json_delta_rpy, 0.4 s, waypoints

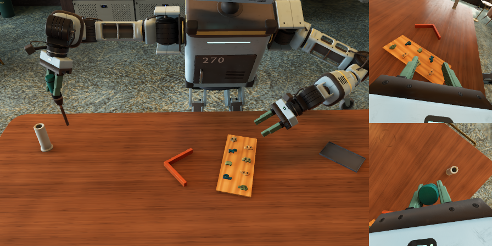R 433 -629 309, 29 -25 -92, -64 -77 1, 33. L 433 107 131, 15 -83 -53, -98 -18 0, 60. Base. Camera 1349 -199 893, -78 1 -63, 2 100 0

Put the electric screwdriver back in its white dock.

{"right": {"position": {"x": -35.7, "y": -120.4, "z": -1.1}, "rotation": {"roll": -1.0, "pitch": -2.0, "yaw": -10.3}, "grip": 0.00}, "left": {"position": {"x": -0.1, "y": 0.2, "z": -0.1}, "rotation": {"roll": -0.1, "pitch": 0.0, "yaw": -0.1}}, "base": {"forward": 0.0, "left": 0.2, "turn_left": 0.0}}
